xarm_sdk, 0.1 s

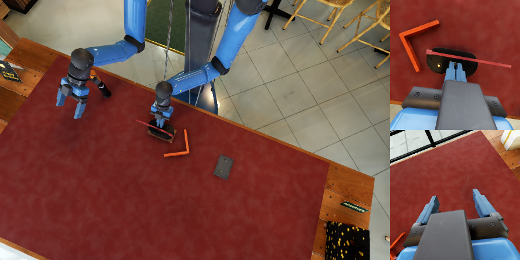R 611 -305 293, 72 -15 -67, -20 -98 0, 84. L 466 19 101, 38 2 -92, 1 -100 -2, 6. Base. Camera 771 249 1154, -31 -5 -95, -37 92 7
right.set_servo_cartesian([611.5, -304.6, 293.3, 179.7, -47.7, -11.5])
right.set_gripper_position(760)
left.set_servo_cartesian([465.6, 19.0, 100.7, -179.0, -22.4, 0.3])
left.set_gripper_position(54)
base.move(0.0, 0.0, 0.0)

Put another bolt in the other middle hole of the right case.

right.set_servo_cartesian([611.8, -304.6, 293.1, 179.6, -47.7, -11.5])
left.set_servo_cartesian([465.8, 18.9, 97.4, -179.0, -22.3, 0.3])
left.set_gripper_position(0)
base.move(0.0, 0.2, 0.0)
